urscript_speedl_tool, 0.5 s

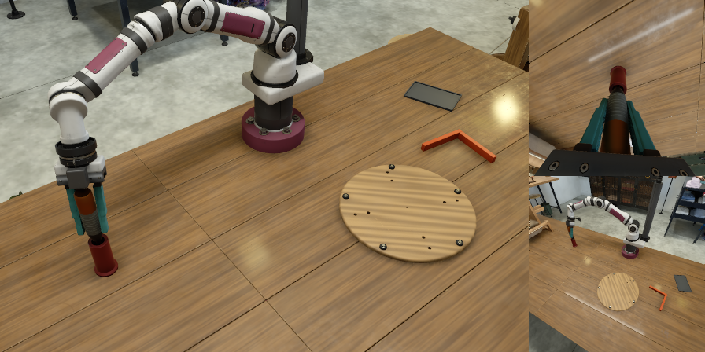R -323 737 677, 5 95 -30, 99 -1 13, 32. Camera 867, 0 67 75, 100 -1 0

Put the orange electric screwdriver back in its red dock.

speedl(in_tool([0.006, 0.000, 0.024, 0.00, 0.00, 0.00]), a=5)
rq_move(254)
